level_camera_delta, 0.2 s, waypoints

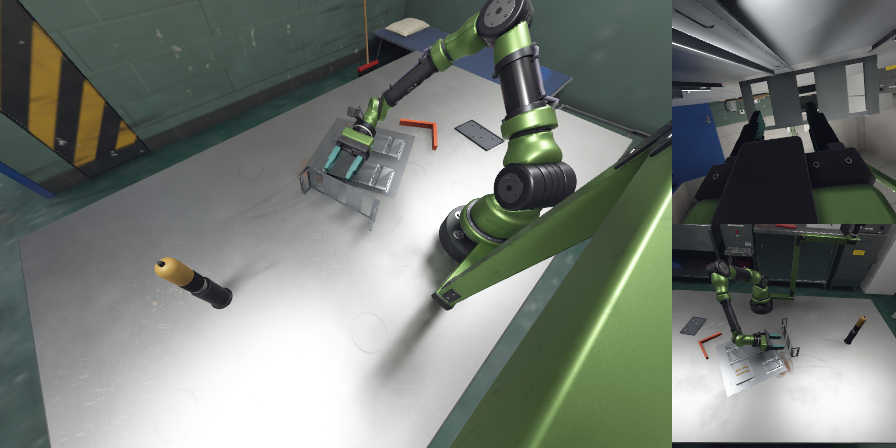R 8 465 461, -51 38 -77, 83 0 -55, 60. Camera 531, 0 85 52, 100 0 0

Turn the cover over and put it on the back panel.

R496505493497500502500
